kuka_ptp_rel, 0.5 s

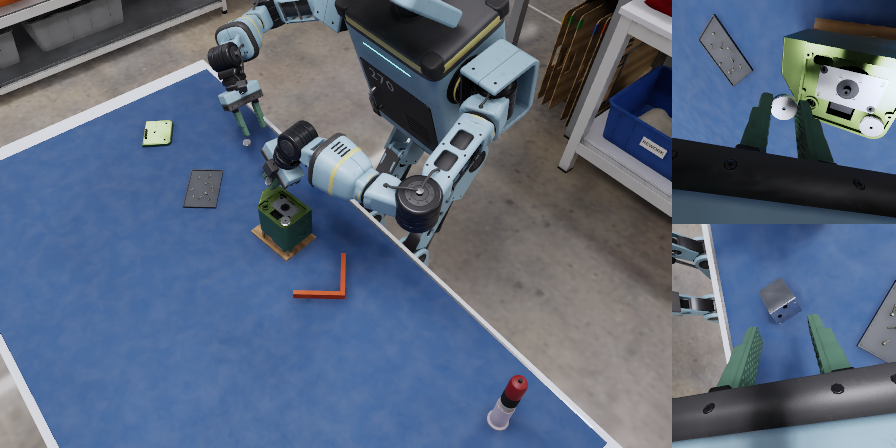R joints 34 64 -19 120 -88 79 -55, 375 -283 146, 0 53 -85, 100 0 0, 46. L joints 99 21 -83 100 -103 68 -102, 482 -39 202, 14 -43 -89, 5 90 -43, 23. Torso joints 456. Base. Camera 1017 871 1329, -40 -48 -78, -78 63 1

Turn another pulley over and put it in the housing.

R: PTP_REL {A1 -0.07, A2 2.48, A3 -7.48, A4 0.60, A5 -17.70, A6 4.02, A7 2.90}
R: GRIP(44.2)
L: PTP_REL {A1 4.17, A2 -10.47, A3 -7.93, A4 -10.63, A5 -3.57, A6 11.63, A7 2.30}
L: GRIP(0.0)
